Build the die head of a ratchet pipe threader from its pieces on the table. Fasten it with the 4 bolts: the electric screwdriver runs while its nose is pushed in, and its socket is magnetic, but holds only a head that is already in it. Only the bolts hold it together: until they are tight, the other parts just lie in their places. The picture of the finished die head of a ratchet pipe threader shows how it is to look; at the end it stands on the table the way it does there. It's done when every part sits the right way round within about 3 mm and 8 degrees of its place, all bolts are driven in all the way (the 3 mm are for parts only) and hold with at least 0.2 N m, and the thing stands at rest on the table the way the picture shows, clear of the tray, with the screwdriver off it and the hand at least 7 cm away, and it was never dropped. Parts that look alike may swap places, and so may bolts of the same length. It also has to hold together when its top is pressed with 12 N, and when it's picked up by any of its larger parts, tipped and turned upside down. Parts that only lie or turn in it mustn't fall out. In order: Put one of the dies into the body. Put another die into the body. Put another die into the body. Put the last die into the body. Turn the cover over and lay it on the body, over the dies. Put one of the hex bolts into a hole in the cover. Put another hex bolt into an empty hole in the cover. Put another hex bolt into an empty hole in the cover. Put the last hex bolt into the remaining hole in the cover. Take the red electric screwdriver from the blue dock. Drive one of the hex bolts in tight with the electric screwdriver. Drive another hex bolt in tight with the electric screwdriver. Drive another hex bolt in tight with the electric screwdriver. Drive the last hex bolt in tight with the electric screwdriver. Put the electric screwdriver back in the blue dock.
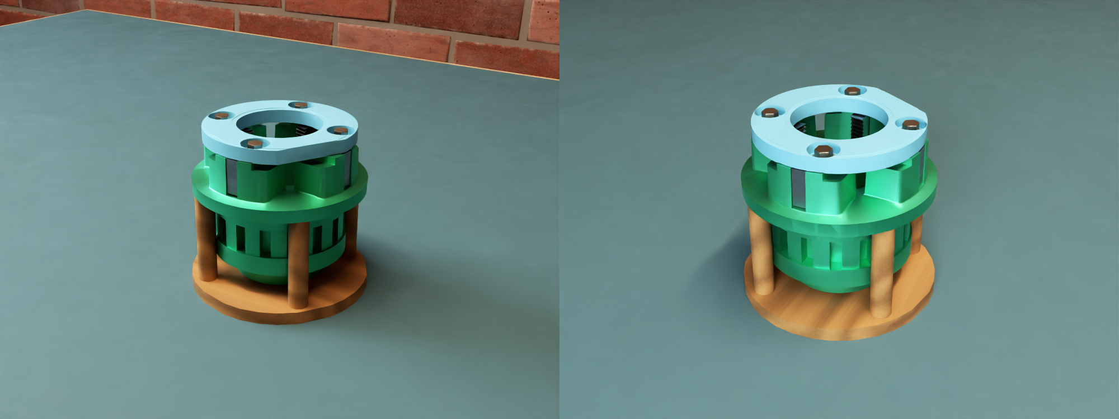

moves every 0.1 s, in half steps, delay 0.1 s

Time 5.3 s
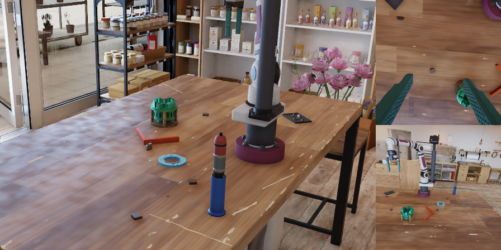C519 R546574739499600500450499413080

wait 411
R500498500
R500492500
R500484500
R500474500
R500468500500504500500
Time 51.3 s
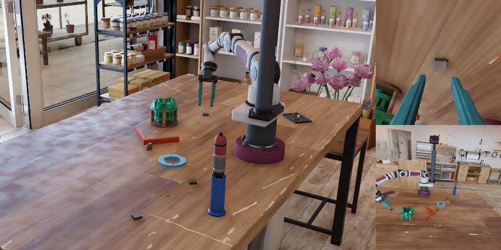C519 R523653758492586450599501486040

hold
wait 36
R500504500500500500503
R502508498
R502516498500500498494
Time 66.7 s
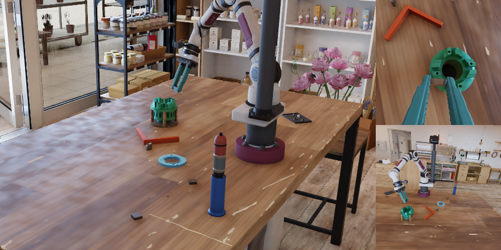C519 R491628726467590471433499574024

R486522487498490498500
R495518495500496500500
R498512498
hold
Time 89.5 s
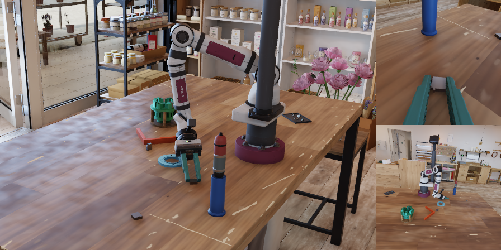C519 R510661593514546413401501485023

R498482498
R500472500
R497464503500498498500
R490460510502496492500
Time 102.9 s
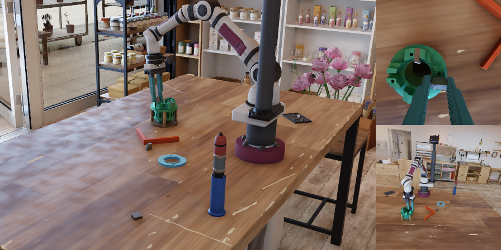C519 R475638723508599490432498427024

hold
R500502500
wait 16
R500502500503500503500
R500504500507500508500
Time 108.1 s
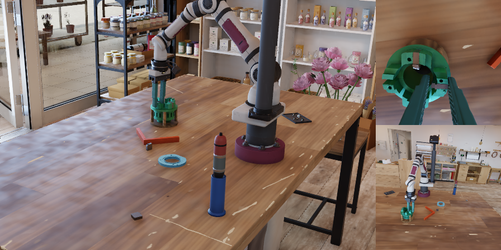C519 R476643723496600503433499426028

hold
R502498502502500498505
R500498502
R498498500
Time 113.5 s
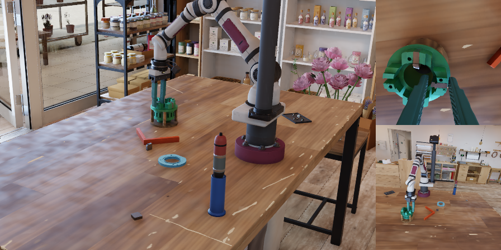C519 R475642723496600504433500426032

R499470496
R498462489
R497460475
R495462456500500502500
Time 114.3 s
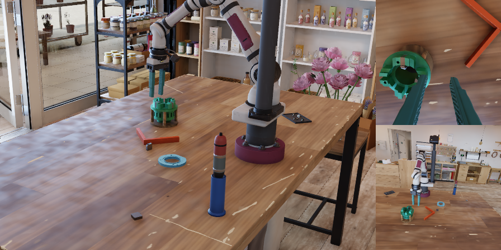C519 R474629710495600504432499427037

R494512403494500501500
R495520401494500499500
R497528401493500496503
R496534403493498494500
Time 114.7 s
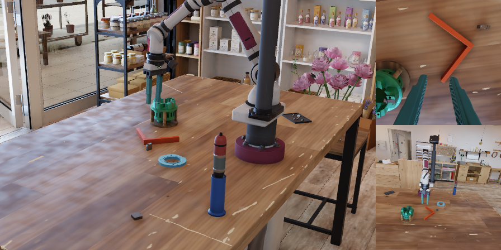C519 R473631689495600501432497427036

R498540405493498494504
R497546407493498492500
R498550414495498493500
R499552430495498493500
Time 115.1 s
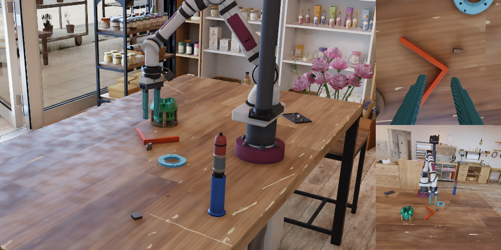C519 R472639669499600498433498426040

R501550447495498495500
R502542464497498497500
R501534476498498498500
R500522490
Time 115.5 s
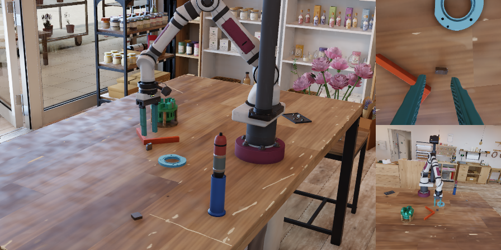C519 R472649658504600497434500425040

R500512498
R500506500
hold
hold
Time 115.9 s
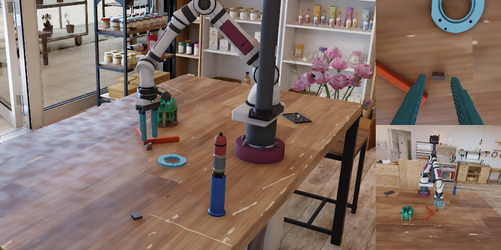C519 R472653656504600496434500425040

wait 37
R500500500500500500503
R498506502
R498514502500500500494
R500522502
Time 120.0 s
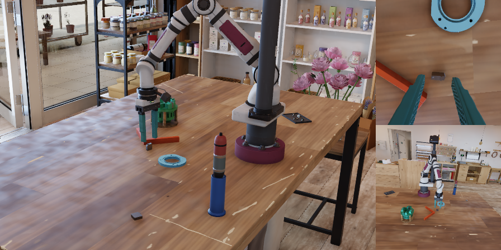C519 R472654657504600496434500425043

R502528502500500502500
R500530502
R500528502
R500520500
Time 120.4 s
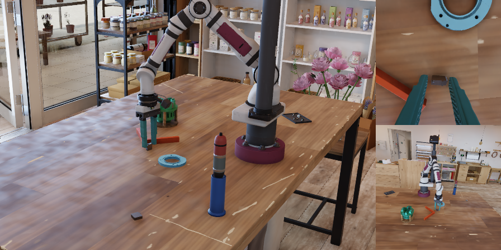C519 R472660657504600496434500425034

R500512500
hold
hold
R500500500500500500466
hold
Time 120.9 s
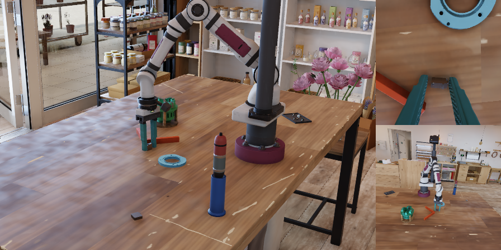C519 R472662657504600496434499425034

hold
hold
hold
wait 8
R500496500
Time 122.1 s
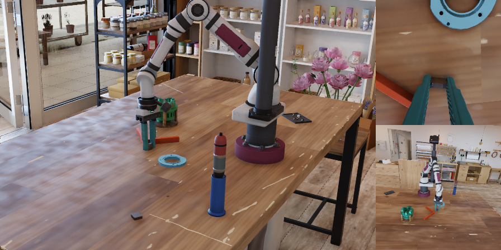C519 R472662657504600496434499425024

R500490500
R500480500
R500468502
R502458509
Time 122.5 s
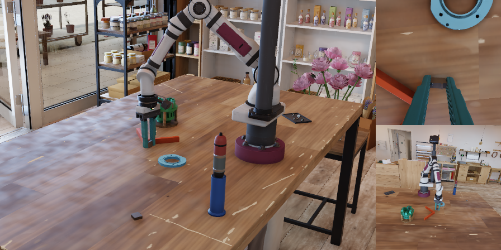C519 R472659657504600496434499425024

R504448517502500502500
R506442530501500504500
R505442544501502504500
R507442563503502505500
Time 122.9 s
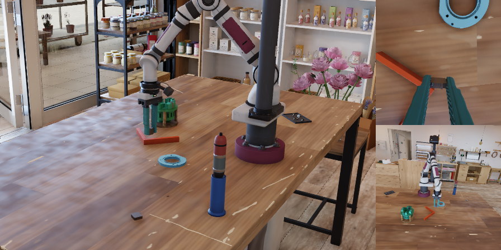C519 R473647662501600496434498425024

R510444576503502507500
R512446586505502507500
R513450593507504508500
R514456595507504508500
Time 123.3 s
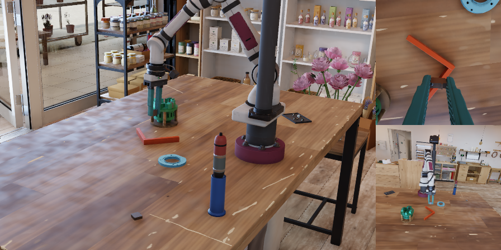C519 R475635678495600498433495426024

R514462595507502506500
R516470598507502504500
R515474601509502504500
R518482604510502502500
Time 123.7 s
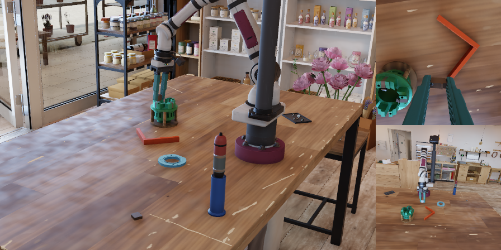C519 R478628698490599501432494427024

R520490607508500500500
R524498607506500499500
R524506605507500497500
R523516591507500497500
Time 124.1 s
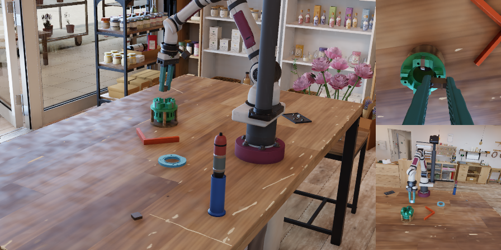C519 R483626721489599505432496427024

R521524572507498497500
R517528553
R513530535
R508526520
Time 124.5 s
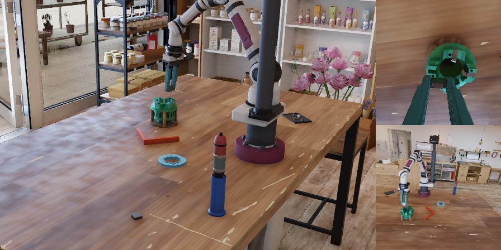C519 R486631734491599507433499426024

R504518509
R502510502
hold
hold
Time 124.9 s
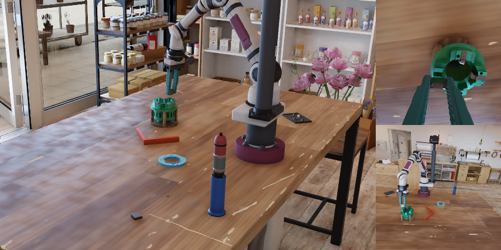C519 R487634736491599508433500426024

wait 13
R500502500502502498500
R500504500505506495500
R500506500505506495500
R500506502
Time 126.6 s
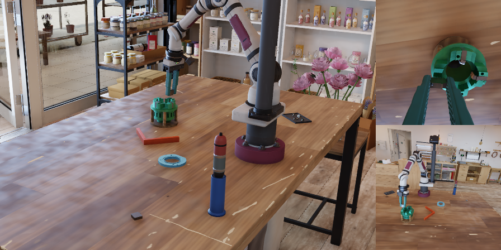C519 R487635736493599511431503428024

R500508500
R500510500
R500510500
R498510500
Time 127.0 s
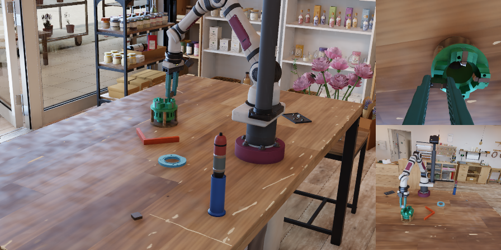C519 R487637736494599511430504428024

R500508500
R502504498
hold
R504502499
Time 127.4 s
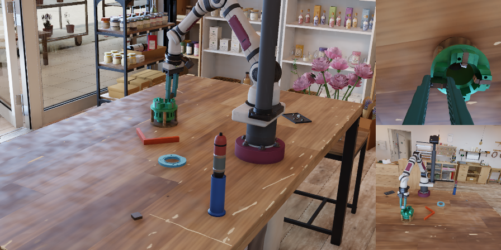C519 R487638736493599511430504428024

R505504497
hold
hold
R503502497
hold
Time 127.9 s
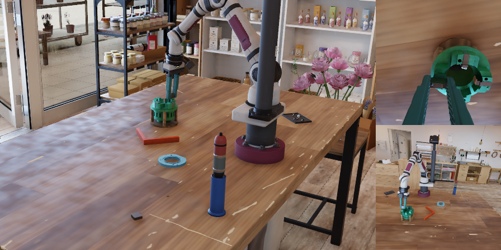C519 R488638736493599512430504428024

hold
R500502498
R500504498
hold
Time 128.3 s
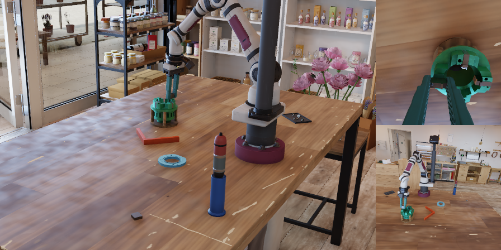C519 R488638736493599512430504428024

R500502500
hold
hold
hold
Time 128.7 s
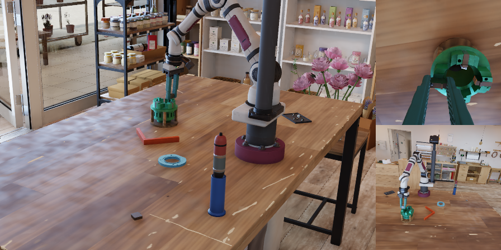C519 R488639736494599511430504428024

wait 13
R500502500495500495500
R500504500490500488500
R498506500488502487500
R498506500488500489500
R500508500491498492500
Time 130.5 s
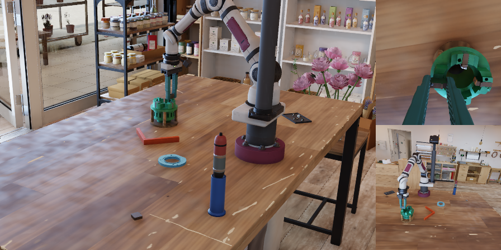C519 R488639736501600505430504429024

R500510500493498494500
R500508498494498499500
R500508498494496501500
R500508500
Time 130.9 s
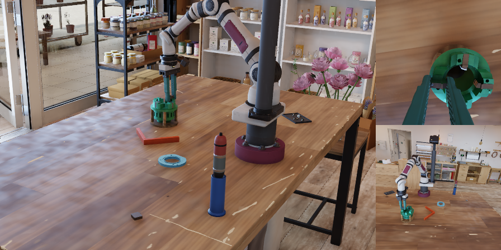C519 R488641736505600499431503427024

R500510500498498502500
R500512500
R500512500
hold
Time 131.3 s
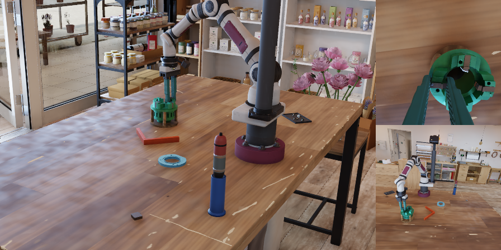C519 R487643736504600497433500426024

hold
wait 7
R500502500498500500514
R500502500498500500505
hold
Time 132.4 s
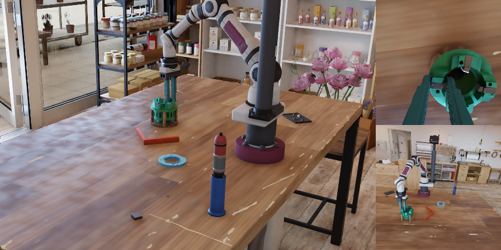C519 R487643736504600497433501426024

hold
hold
R498498500
R495496497
R495496495
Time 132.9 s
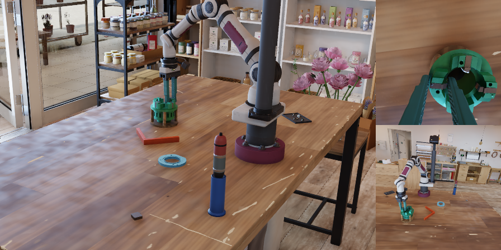C519 R487644736504600496433500426029

R497498495
hold
R498500498500500500505
R500498500
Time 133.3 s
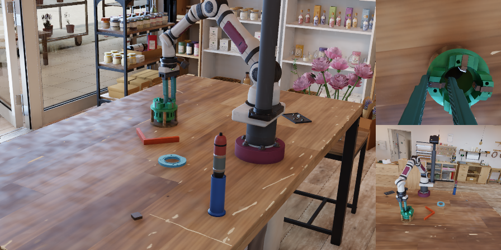C519 R487643735504600497433500426029

R502498500
hold
R502500502500500500497
hold
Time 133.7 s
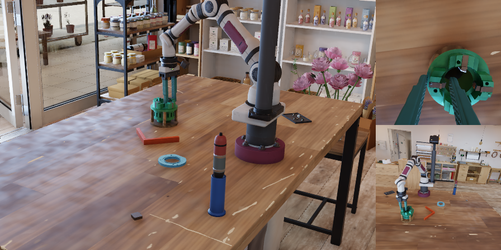C519 R487643735504600497433500426034

hold
hold
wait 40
R500498500
R500492500
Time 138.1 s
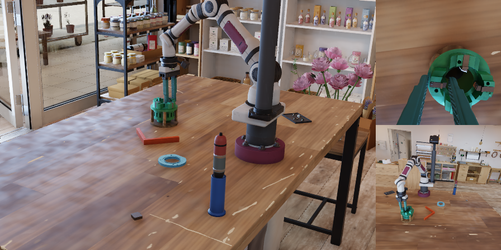C519 R487643735504600497433501426031

R500484500
R502474502
R500466498500498500500
R492460490505496497500
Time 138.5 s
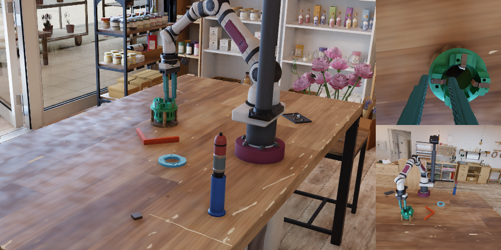C519 R487639736504600497433501426031

R481460475510494494500
R470466461514492493500
R460472446518488492500
R452478437524484493500
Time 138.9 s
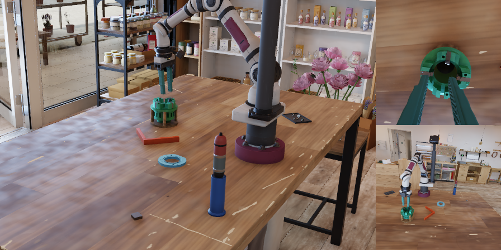C519 R482631729508600506437510423031

R448482429528482494504
R447484423529480496500
R447486421529480500500
R448492417526478504500
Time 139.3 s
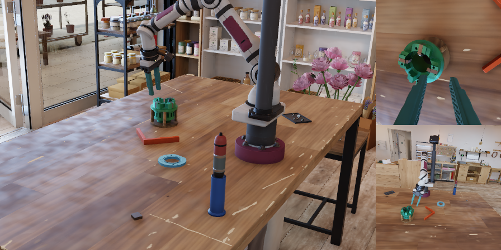C519 R472627714510595528449529419035

R449494413525478507500
R452494410523476509500
R454496408520476511500
R459498407517474514503
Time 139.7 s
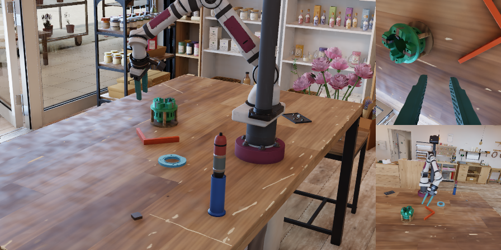C519 R461625695499588547461543419035

R461498408515474516500
R463496406513474517500
R466496401511474517497
R469500395508472518500
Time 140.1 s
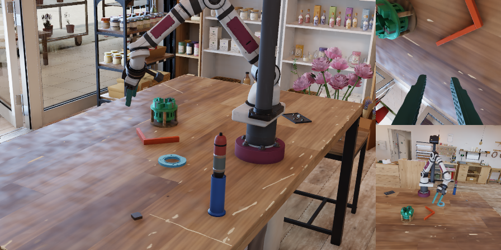C519 R453624675479580556471549418038

R474504392506472518500
R480506391502472519500
R484508392498472518500
R487510397496472518500
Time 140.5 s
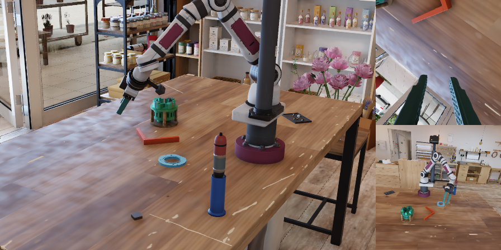C519 R448625652458573553481550416035

R489510397495472515500
R490510396493474515505
R490512394491474514503
R496512395489474514500
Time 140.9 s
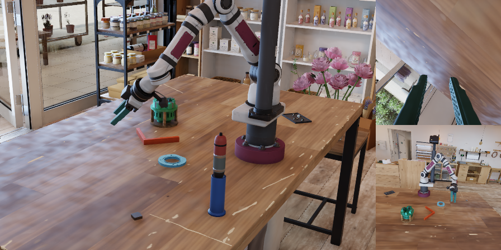C519 R446627629440568541492546411035

R502512396487474512500
R510516396486474509500
R515518393486474509500
R521522394484474507500
